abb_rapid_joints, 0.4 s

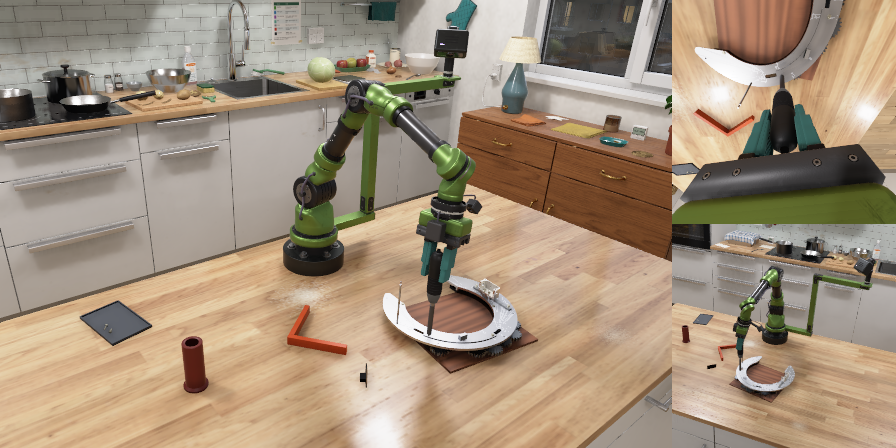R joints -13 25 -17 85 -24 81 51, 464 -29 195, 4 -14 -99, 97 23 0, 31. Camera 1101 -796 747, -71 56 -42, 61 79 3
MoveAbsJ [-12.7,25.3,-17.2,84.8,-23.6,80.8,51.1], vmax, fine, tool0;
g_MoveTo 30.9;

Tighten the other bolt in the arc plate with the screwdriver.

MoveAbsJ [-12.7,25.6,-17.2,85.8,-23.0,79.2,51.9], vmax, fine, tool0;
g_MoveTo 0.0;
